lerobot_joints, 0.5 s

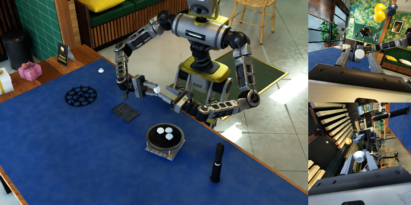R joints 49 38 -63 86 -12 51 -15, 467 -9 286, -1 98 21, 1 21 -98, 36. L joints 35 33 -36 87 -38 60 -84, 470 44 298, 0 -98 19, -100 0 0, 54. Torso joints 429. Base. Camera 1542 732 1280, -63 -44 -64, -57 82 -1
{"right_j1.pos": 49.3, "right_j2.pos": 37.8, "right_j3.pos": -63.3, "right_j4.pos": 86.1, "right_j5.pos": -12.4, "right_j6.pos": 50.7, "right_j7.pos": -15.2, "right_grip.pos": 33, "left_j1.pos": 35.4, "left_j2.pos": 32.8, "left_j3.pos": -36.1, "left_j4.pos": 87.4, "left_j5.pos": -37.7, "left_j6.pos": 60.2, "left_j7.pos": -84.5, "left_grip.pos": 49, "t1.pos": 429.1, "forward.pos": 0.0, "left.pos": 0.0, "turn_left.pos": 0.0}

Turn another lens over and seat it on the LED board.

{"right_j1.pos": 48.9, "right_j2.pos": 36.9, "right_j3.pos": -62.7, "right_j4.pos": 85.1, "right_j5.pos": -11.2, "right_j6.pos": 51.6, "right_j7.pos": -15.0, "right_grip.pos": 30, "left_j1.pos": 35.4, "left_j2.pos": 32.8, "left_j3.pos": -36.2, "left_j4.pos": 87.6, "left_j5.pos": -37.8, "left_j6.pos": 60.0, "left_j7.pos": -84.3, "left_grip.pos": 49, "t1.pos": 429.1, "forward.pos": 0.0, "left.pos": 0.0, "turn_left.pos": 0.0}
